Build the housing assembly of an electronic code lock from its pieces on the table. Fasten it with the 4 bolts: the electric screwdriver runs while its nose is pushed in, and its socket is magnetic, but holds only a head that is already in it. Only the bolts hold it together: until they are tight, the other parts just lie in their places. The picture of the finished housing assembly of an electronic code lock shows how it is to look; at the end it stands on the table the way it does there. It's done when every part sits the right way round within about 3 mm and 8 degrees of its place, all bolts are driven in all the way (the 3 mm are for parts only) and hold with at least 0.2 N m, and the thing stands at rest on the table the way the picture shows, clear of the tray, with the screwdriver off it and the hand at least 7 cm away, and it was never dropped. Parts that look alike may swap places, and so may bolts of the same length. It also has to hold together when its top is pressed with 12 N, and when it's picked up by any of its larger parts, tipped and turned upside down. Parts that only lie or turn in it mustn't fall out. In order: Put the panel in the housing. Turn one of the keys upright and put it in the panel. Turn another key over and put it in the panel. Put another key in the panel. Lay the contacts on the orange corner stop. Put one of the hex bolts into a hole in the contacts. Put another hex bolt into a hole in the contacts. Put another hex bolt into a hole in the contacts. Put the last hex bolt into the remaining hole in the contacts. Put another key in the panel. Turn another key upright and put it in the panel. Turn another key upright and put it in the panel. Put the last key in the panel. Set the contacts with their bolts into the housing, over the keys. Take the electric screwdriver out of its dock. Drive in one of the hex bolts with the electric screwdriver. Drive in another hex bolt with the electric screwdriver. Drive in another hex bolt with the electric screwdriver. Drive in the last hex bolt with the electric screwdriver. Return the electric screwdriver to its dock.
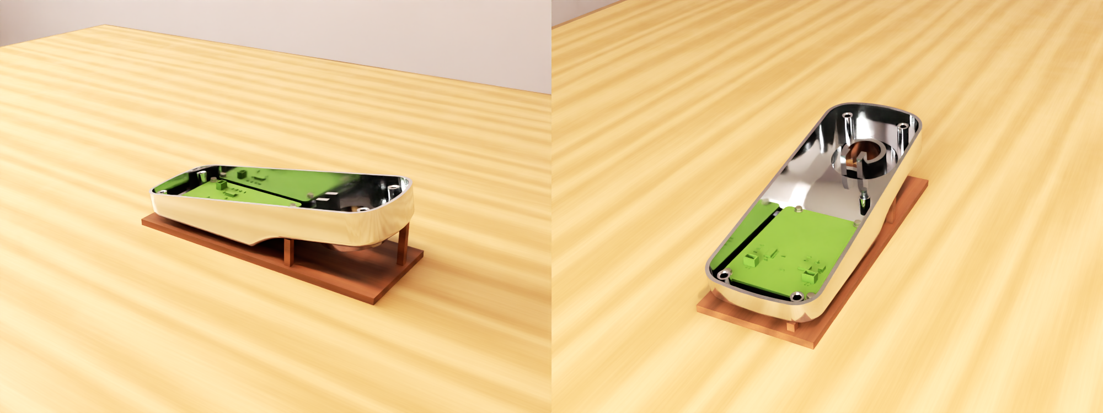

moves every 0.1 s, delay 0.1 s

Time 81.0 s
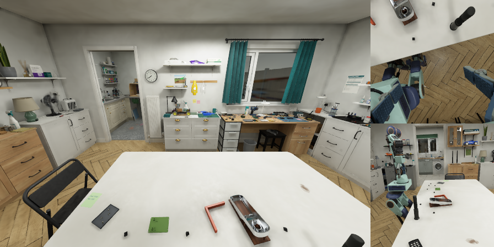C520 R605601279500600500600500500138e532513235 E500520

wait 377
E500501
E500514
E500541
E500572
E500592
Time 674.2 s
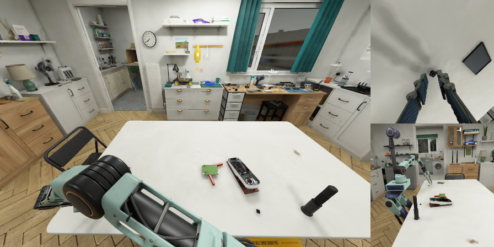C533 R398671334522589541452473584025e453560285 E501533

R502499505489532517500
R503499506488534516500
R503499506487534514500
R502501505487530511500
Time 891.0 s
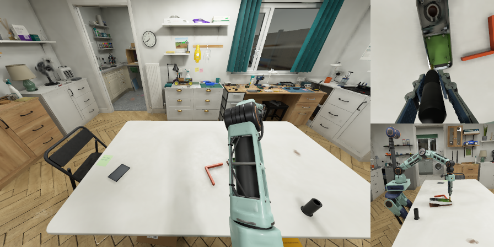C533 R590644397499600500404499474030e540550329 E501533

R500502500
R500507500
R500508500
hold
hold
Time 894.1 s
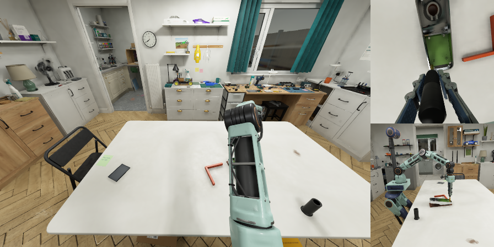C533 R591647397499600500404499473030e540551330 E501533

hold
hold
hold
hold
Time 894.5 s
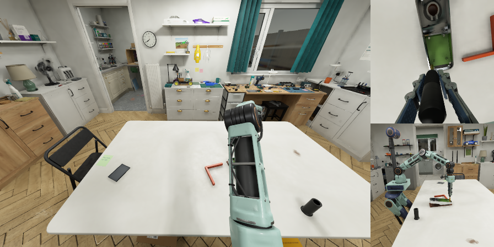C533 R591647397499600500404499473030e540551330 E501533

hold
hold
hold
hold
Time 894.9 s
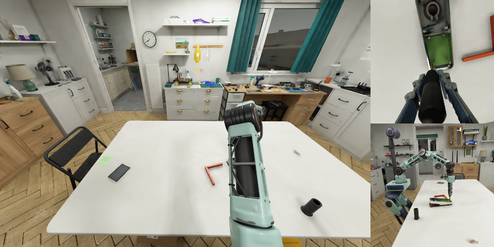C533 R591647397499600500404499473030e540551330 E501533

hold
hold
hold
hold
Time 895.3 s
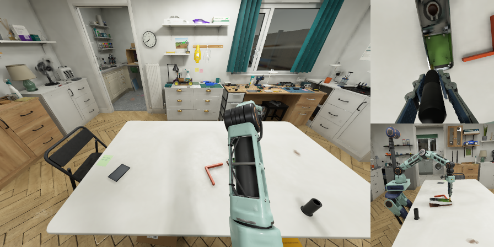C533 R591647397499600500404499473030e540551330 E501533

hold
hold
R500504500
hold
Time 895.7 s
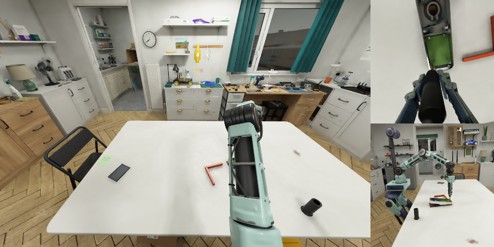C533 R591647397499600500404499473030e540551330 E501533

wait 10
R500503500
R500501500
R500497500
R500495500
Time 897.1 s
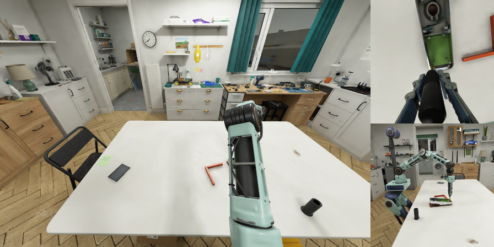C533 R591646397499600500404499473030e540551330 E501533

R499492500
R499489500
R500491500
R500496500
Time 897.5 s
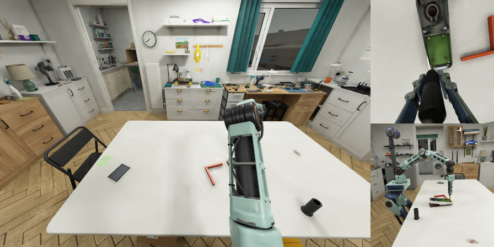C533 R590643397499600501404499474030e540549329 E501533

R499496500
R496495499
R490494497
R483493495
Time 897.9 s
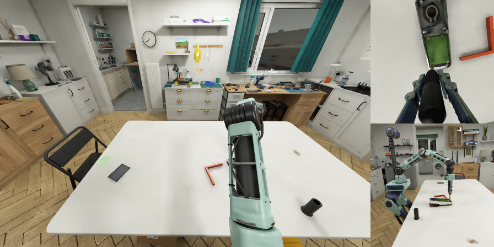C533 R589642397499600500404499474030e539549328 E501533

R477493493
R477494492
R482496493
R489497496
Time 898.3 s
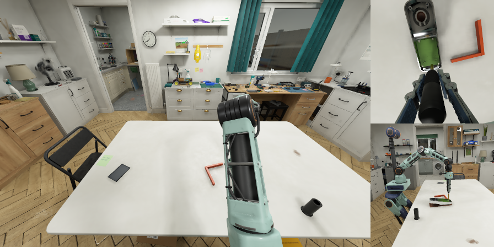C533 R580639394499600501404499473030e533543325 E501533

R495499498
hold
hold
hold
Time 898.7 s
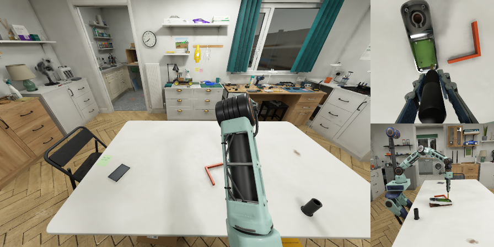C533 R578639393499600500404499474030e531541324 E501533

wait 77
R496504501
R491511502
R489513502
R493508501
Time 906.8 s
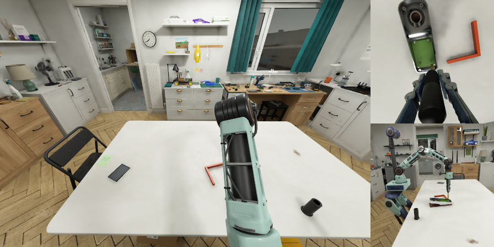C533 R576642394499600500404499473030e530542325 E501533

hold
hold
hold
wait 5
R500503500
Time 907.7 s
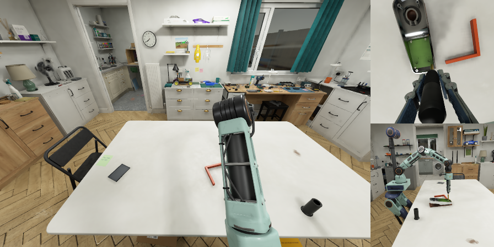C533 R575644394499600500404499474030e529543325 E501533

R500508500
R500508500
hold
R500504500
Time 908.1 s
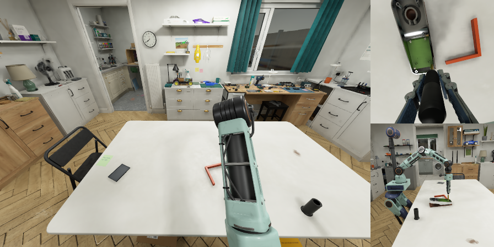C533 R575646394499600500404499474030e530544326 E501533

hold
hold
hold
hold
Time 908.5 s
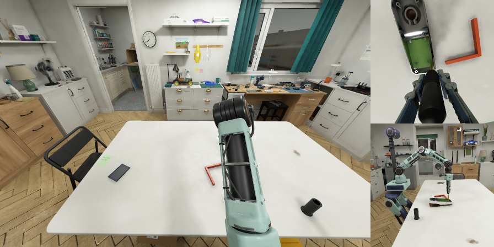C533 R575646394499600500404499474030e530544326 E501533

hold
hold
hold
hold
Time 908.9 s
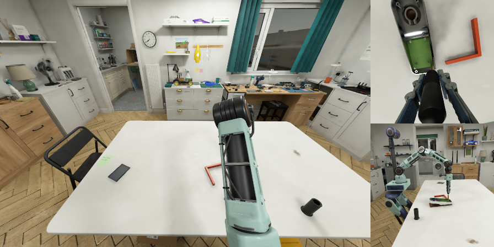C533 R575646394499600500404499474030e530544326 E501533

R500504501
hold
hold
R500504500
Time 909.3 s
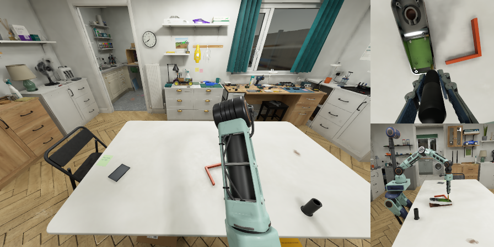C533 R575646394499600500404499473030e530544326 E501533

hold
R500504500
R499504500
hold
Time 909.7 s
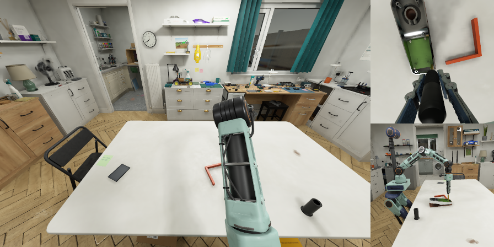C533 R575646394499600500404499473030e530544326 E501533

R499504500
hold
R500505500
hold
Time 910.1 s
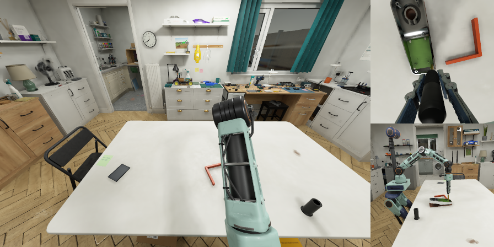C533 R575646394499600500404499473030e529544326 E501533

hold
R500505501
hold
hold
